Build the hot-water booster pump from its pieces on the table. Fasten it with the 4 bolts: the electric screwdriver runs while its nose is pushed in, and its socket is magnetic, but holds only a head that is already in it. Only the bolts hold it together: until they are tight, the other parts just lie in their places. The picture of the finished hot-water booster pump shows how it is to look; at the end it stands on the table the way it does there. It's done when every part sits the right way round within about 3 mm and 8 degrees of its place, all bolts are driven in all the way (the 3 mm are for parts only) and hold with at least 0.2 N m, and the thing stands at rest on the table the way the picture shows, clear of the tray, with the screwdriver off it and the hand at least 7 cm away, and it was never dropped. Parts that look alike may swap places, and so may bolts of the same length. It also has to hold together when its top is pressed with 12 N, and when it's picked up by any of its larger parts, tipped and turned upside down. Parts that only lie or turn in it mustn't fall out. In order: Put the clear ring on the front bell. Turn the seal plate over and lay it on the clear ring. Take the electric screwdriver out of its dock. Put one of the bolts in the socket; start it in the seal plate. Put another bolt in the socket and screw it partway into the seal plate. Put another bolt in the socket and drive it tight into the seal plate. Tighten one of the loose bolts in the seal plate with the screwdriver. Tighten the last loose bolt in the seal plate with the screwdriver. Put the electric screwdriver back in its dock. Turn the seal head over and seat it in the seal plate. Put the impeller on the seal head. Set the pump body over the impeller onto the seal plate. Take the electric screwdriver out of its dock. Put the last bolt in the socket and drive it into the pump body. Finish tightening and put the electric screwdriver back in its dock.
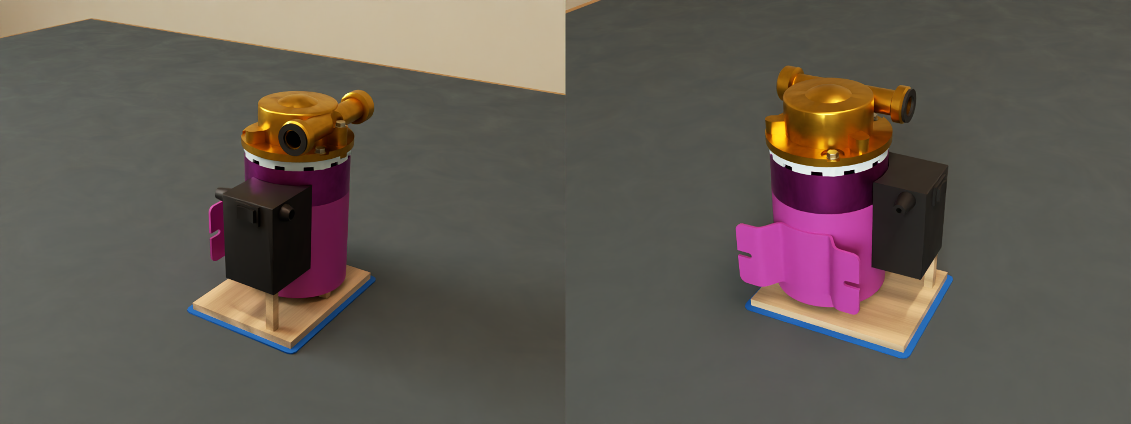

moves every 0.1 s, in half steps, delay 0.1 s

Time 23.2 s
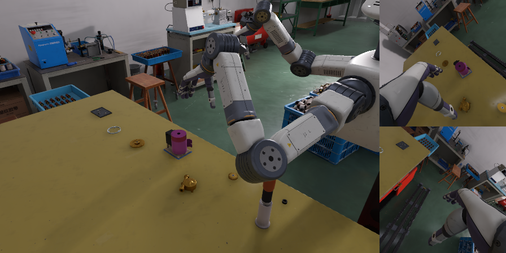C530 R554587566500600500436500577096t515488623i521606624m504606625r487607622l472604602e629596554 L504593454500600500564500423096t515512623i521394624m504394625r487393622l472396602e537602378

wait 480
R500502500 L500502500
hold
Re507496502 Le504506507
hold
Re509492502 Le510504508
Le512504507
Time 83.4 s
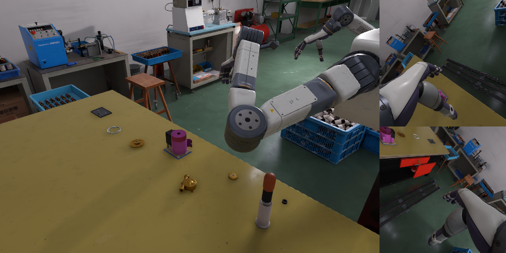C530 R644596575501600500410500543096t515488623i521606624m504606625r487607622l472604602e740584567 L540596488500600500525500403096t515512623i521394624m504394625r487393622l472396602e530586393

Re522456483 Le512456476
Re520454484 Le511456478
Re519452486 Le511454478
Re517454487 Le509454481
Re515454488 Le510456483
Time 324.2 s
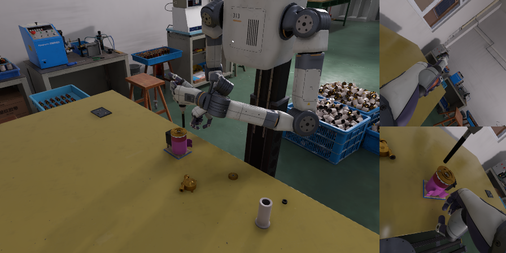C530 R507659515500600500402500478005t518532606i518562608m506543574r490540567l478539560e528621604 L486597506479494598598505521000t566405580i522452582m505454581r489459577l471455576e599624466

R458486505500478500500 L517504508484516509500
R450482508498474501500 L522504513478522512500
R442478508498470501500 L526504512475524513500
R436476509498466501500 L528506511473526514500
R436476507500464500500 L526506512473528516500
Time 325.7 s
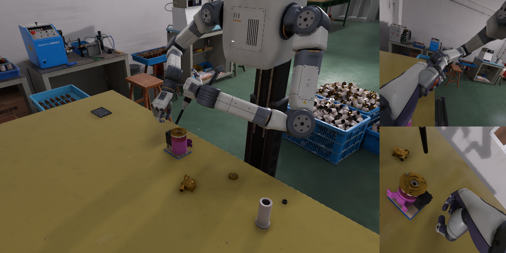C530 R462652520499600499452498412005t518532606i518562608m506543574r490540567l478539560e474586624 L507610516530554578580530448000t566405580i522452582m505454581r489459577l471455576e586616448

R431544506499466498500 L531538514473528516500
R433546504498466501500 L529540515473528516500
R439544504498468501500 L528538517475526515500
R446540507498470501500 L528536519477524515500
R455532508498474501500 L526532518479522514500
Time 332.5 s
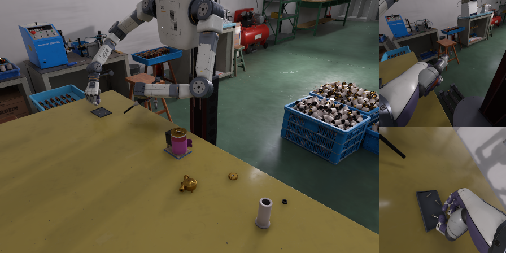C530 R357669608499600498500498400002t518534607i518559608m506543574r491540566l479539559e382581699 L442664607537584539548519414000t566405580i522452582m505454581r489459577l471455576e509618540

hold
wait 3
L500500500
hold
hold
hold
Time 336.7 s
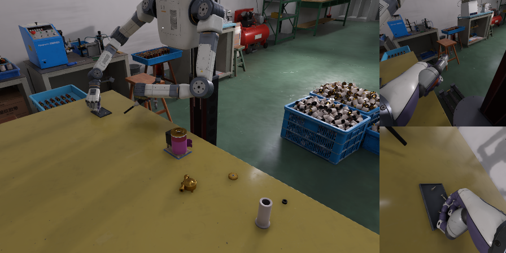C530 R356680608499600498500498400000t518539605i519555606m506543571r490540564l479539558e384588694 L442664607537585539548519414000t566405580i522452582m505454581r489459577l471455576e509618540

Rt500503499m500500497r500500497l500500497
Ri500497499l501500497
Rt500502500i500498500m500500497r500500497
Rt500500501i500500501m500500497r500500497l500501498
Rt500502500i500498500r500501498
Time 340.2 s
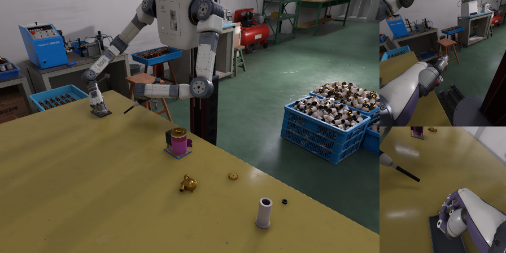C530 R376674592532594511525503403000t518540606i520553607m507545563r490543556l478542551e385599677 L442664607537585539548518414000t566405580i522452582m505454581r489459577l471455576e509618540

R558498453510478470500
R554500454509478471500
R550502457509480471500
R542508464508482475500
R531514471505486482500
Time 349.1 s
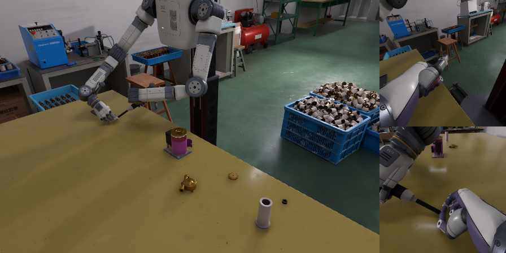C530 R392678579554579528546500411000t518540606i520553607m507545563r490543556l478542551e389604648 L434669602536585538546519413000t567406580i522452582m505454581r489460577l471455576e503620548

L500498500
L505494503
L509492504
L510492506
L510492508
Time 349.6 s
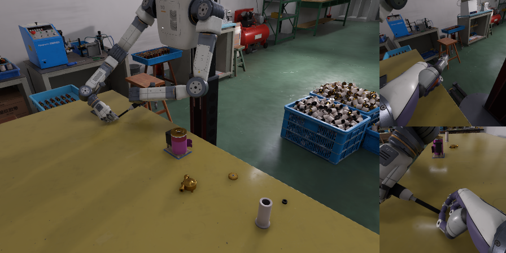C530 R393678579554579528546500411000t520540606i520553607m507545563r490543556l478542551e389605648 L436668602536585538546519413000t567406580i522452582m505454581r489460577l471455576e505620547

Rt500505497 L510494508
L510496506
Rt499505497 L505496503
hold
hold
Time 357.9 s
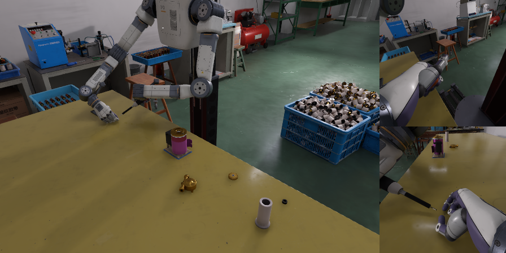C530 R392678579554579528546500411005t518533606i518561608m507544574r490540566l479539560e389605648 L440665605537585538546519413000t567406580i522452582m505454581r489460577l471455576e510621547

hold
hold
hold
hold
hold
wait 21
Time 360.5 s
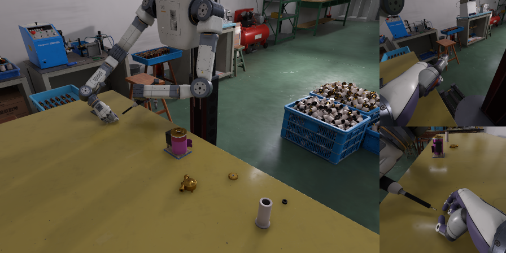C530 R392678579554579528546500411005t518533606i518561608m507544574r490540566l479539560e389605648 L440665605537585538546519413000t567406580i522452582m505454581r489460577l471455576e510621547

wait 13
R498486501 L500486500
R497466503 L499470498
R492454525501508504500e477484567 L495452497504496499500
R488452555505520509500 L489440499509492493500
R482460580505530511500 L483434498514486490500
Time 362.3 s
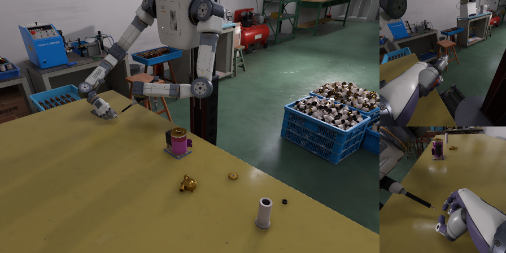C530 R391671582553580527543502410005t518533606i518561608m507544574r490540566l479539560e385602661 L440658605537584541548520415000t567406580i522452582m505454581r489460577l471455576e510620546

R477468591506534513500 L476436496518482489500
R475474596506536515500 L476442494521480486500
R476476594506536515500 L474446497523480485500
R479480591506536515500 L475446499523480485500
R487484580504536515500 L477448500521480486500
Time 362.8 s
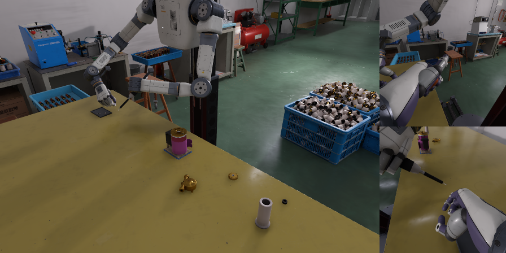C530 R385664605549586515513510401005t518533606i518561608m507544574r490540566l479539560e385590694 L434642605538570560563528428000t567406580i522452582m505454581r489460577l471455576e509621547

R500484566504536515500 L477446498521480486500
R513486548506536515500 L478444496521482486500
R526488528506536515500 L476444494521480486500e501500498
R537492513506536515500 L475446492521480486500e502496485
R547494497506534515500 L476448494521480486500
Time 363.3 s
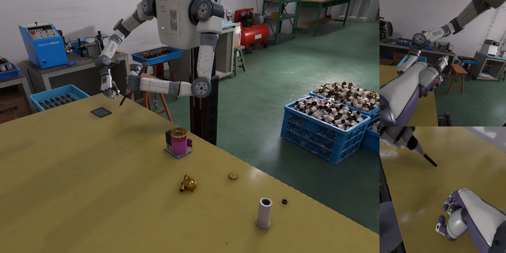C530 R388660618539592505479514403005t518533606i518561608m507544574r490540566l479539560e388576711 L428628605534552578579530446000t566406580i522452582m505454581r489460577l471455576e509621547

R555496487506534515500 L477450498521480486500e506496490
R555498483504536515500 L478452502521480486500e506494486
R554500479504538515500 L475452499521480486500
R554500477504538515500 L474450497521480486500
R556498476507538517500 L476446496521480486500r500500496
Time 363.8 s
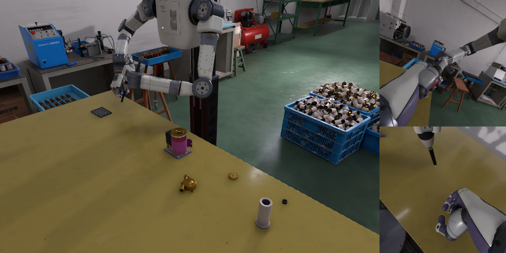C530 R401660613528596499449514415005t518533606i518561608m507544574r490540566l479539560e398586714 L421615604525531592590527466000t566406580i522452582m505454581r489460577l471455576e510621546

R556498478507536517500 L481446497521480486500
R556500478507536517500 L481446497521478486500
R559500480507536517500 L481448497521480486500m500500496e510504506
R556500478507536517500 L479452500519482486500
R552498477507534517500 L479456500517482487500e503500497
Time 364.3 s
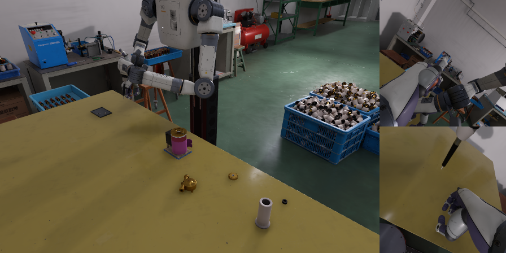C530 R414659608514599497423509437005t518533606i518561608m507544574r490540566l479539560e422607708 L415600604511510599597519487000t566406580i522452582m505455580r489460576l471455576e512622548

R546496479506530515500 L477460500516484489500r500500496e502496485
R541496484506526513500 L482468501514486490500l500501499
R536498488505522509500 L485474500512488492500
R528500490504518507500 L490478501509490493500
R521502494504512505500e529514477 L492482502507492494500
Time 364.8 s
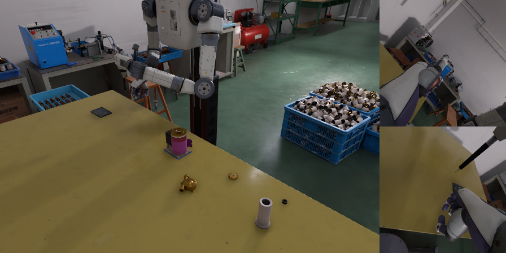C530 R425658604503600499409502458005t518533606i518561608m507544574r490540566l479539560e441617698 L410591604499496600599510502000t566406580i522452582m505455580r489461576l471456575e512622547

R515502496501506504500 L496488501m500500496r500500496l500501499
L498496501501498498500
hold
Li500501496l500501498
hold
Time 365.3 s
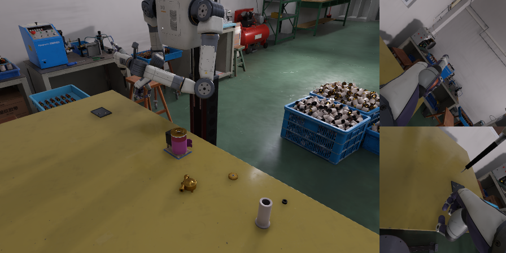C530 R427659603500600500408500462005t518533606i518561608m507544574r490540566l479539560e443618696 L409589604496493600600508505000t566406580i522452582m505455580r489461576l471457575e512622547

Lr500500496
Lm500500496 B500503500
Li500500495 B500511500
Lr500500496 B500521500
Lm500500495 B500530500
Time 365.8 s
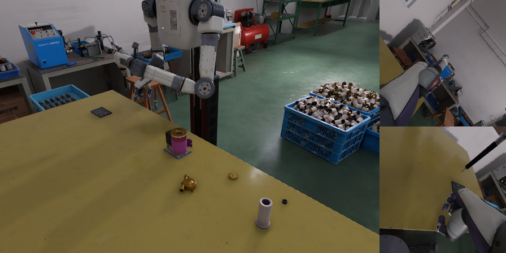C530 R428659602500600500408500462005t518533606i518561608m507544574r490540566l479539560e444618695 L409589604496494600600507505000t566406580i522453582m505455580r489461576l471457574e514622546

B500538500
Lr500500495 B500546500
B500554500
B500561499
B500566499
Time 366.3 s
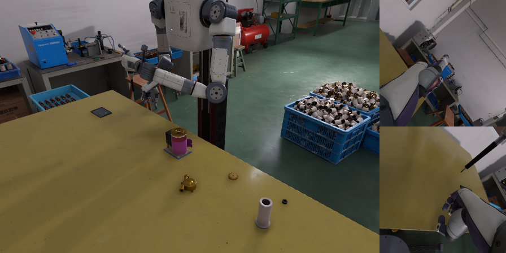C530 R441659587500600500408500462005t518533606i518561608m507544574r490540566l479539560e457618680 L423589588496493600600507505000t566406580i521453581m505456580r488462575l471457574e527622531

Li501500496 B499569500
B499572500
B500573500
B500573499
B500572500
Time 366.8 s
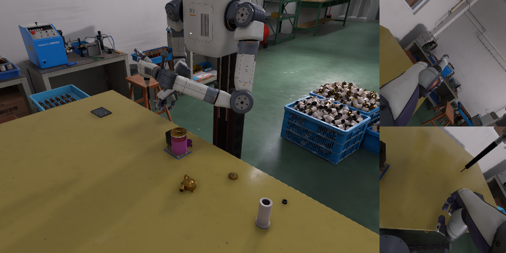C530 R469659558500600500408500462005t518533606i518561608m507544574r490540566l479539560e487618648 L450589559496493600600508504000t566406580i522453581m505456580r488462575l471457574e556622499

B500571500
B499566500
B499562499
R499500502 B500557499
B500551500
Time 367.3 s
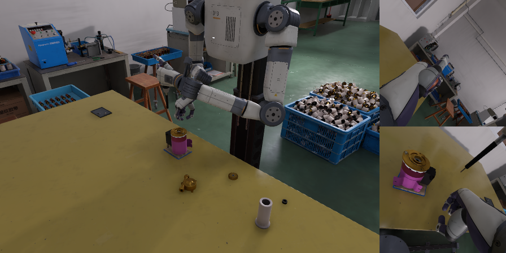C530 R490659534500600500408500462005t518533606i518561608m507544574r490540566l479539560e506618628 L472589535496493600600508504000t566406580i522453581m505456580r488462575l471457574e575622479

B500543500
B500534500
B499526500
B499516500
hold
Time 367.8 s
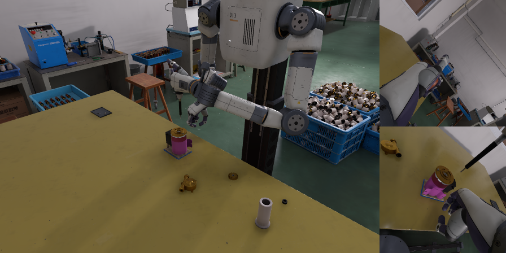C530 R505659518500600500408500462005t518533606i518561608m507544574r490540566l479539560e521618611 L487589519496493600600508504000t566406580i522453581m505456580r488462575l471457574e590622462

hold
hold
hold
hold
hold
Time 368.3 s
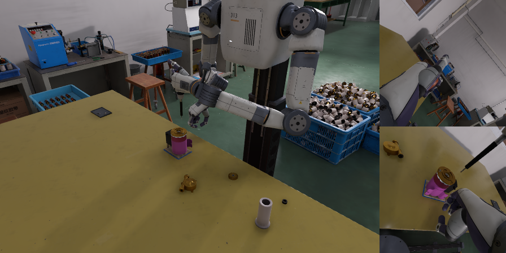C530 R505659518500600500408500462005t518533606i518561608m507544574r490540566l479539560e521618611 L486589519496493600600508504000t566406580i522453581m505456580r488462575l471457574e590622462

hold
hold
hold
hold
hold
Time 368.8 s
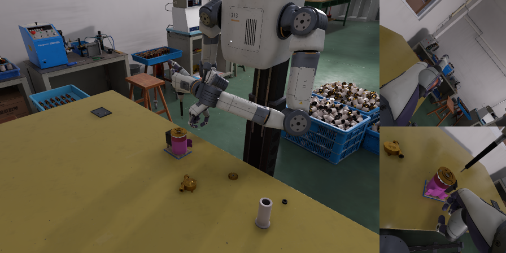C530 R505659518500600500408500462005t518533606i518561608m507544574r490540566l479539560e521618611 L487589519496493600600508504000t566406580i522453581m505456580r488462575l471457574e590622462

hold
hold
hold
L497506503
R499500502 L493514506
R497500503 L495522505
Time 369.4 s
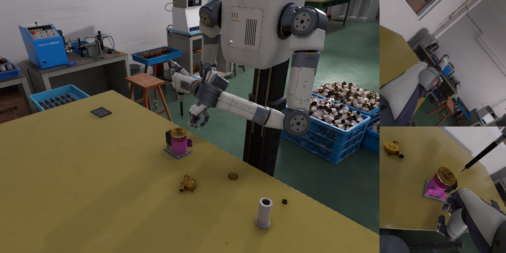C530 R505659518500600500408500462005t518533606i518561608m507544574r490540566l479539560e521618611 L486590519496493600600508504000t566406580i522453581m505456580r488462575l471457574e590622463

R495500505 L499528502
R497500503501500502500 L499528498
R499500502 L499522498
L502512499
hold
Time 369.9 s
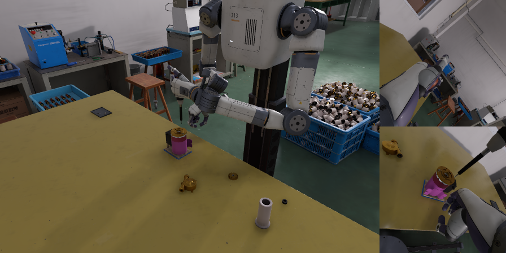C530 R504659519499600500408499462005t518533606i518561608m507544574r490540566l479539560e520618612 L486596520496493600600508504000t566406580i522453581m505456580r488462575l471457574e591623465

L500500500
hold
hold
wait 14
L498506501500498500500
L496518499502498501500
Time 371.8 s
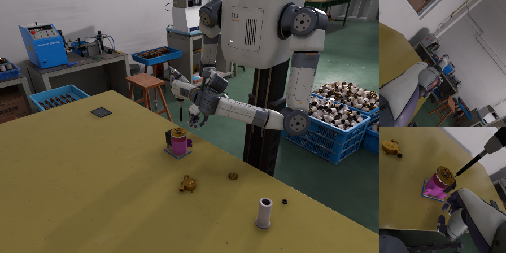C530 R504659519499600500408499462005t518533606i518561608m507544574r490540566l479539560e520618612 L486597520496493600600508504000t566406580i522453581m505456580r488462575l471457574e591623465

L494520500
L496516499502500499500
L498508499
hold
R500500500
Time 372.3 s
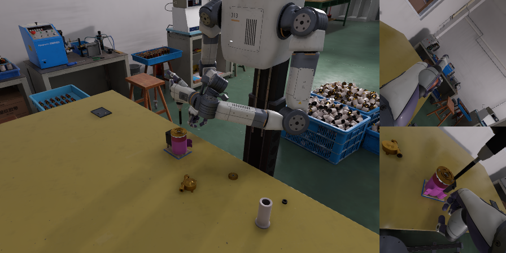C530 R504659519499600500408499462005t518533606i518561608m507544574r490540566l479539560e520618612 L485601519495491599600507505000t566406580i522453581m505456580r488462575l471457574e592624468

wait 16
L501498502
hold
hold
L501500502
hold
hold
hold
hold
hold
hold
hold
hold
hold
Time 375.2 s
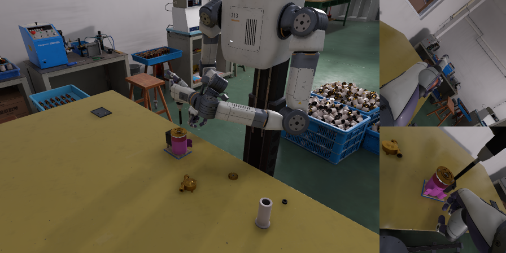C530 R504659519499600500408499462005t518533606i518561608m507544574r490540566l479539560e520618612 L485601520495491599600507505000t566406580i522453581m505456580r488462575l471457574e592624468

hold
hold
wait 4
L500502500
L498504501
L498506501
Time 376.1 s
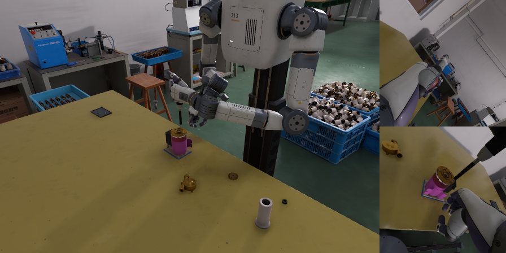C530 R504659519499600500408499462005t518533606i518561608m507544574r490540566l479539560e520618612 L485601520495491599600507505000t566406580i522453581m505456580r488462575l471457574e592624468

L501506502
L502506501
L500498500
hold
hold
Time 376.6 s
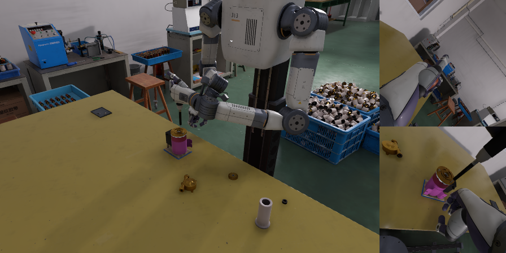C530 R504659519499600500408499462005t518533606i518561608m507544574r490540566l479539560e520618612 L484602520495492600600508505000t566406580i522453581m505456580r488462575l471457574e591624468

hold
hold
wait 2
L500500500
hold
hold
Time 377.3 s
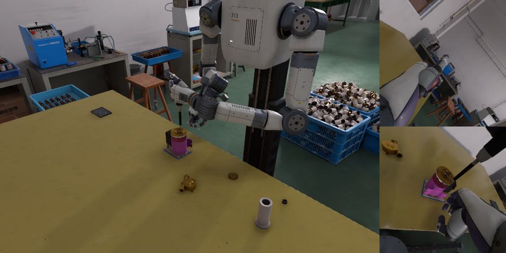C530 R504659519499600500408499462005t518533606i518561608m507544574r490540566l479539560e520618612 L484602520495491599600507505000t566406580i522453581m505456580r488462575l471457574e591624469

hold
hold
hold
hold
hold
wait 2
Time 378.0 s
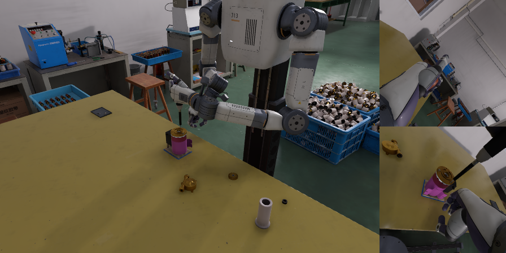C530 R504659519499600500408499462005t518533606i518561608m507544574r490540566l479539560e520618612 L484602520495491600600508505000t566406580i522453581m505456580r488462575l471457574e591624469

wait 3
L502500499
L504500501
L504500501
L504502501
L502500499
L501500498
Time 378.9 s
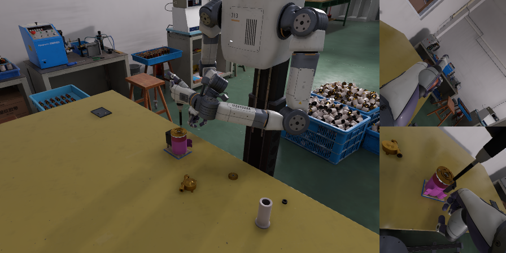C530 R504659519499600500408499462005t518533606i518561608m507544574r490540566l479539560e520618612 L485602520495491600600508505000t566406580i522453581m505456580r488462575l471457574e592624469

L499500498
L500502500
L501502502
L500502500
L500502500
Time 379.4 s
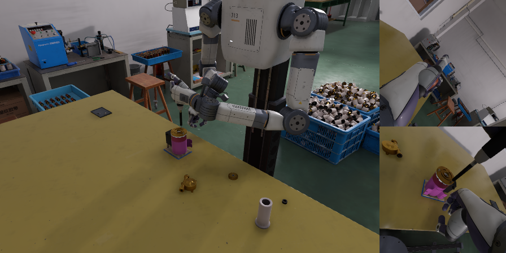C530 R504659519499600500408499462005t518533606i518561608m507544574r490540566l479539560e520618612 L485602520495491599600508505000t566406580i522453581m505456580r488462575l471457574e592624469

hold
L500502500
hold
hold
hold
